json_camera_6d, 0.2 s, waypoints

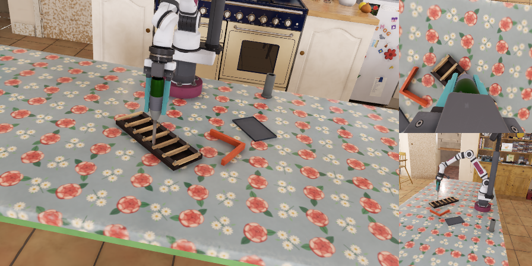R -124 -68 1037, -14 94 31, -99 -16 5, 37. Camera 644, 12 -85 -51
{"arm": {"position": [-0.124, -0.068, 1.037], "rotation": [-0.095, 0.294, -0.951, -0.985, -0.164, 0.048], "gripper": 0.037}}

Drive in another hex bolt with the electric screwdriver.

{"arm": {"position": [-0.124, -0.067, 1.039], "rotation": [-0.095, 0.295, -0.951, -0.985, -0.165, 0.047], "gripper": 0.000}}
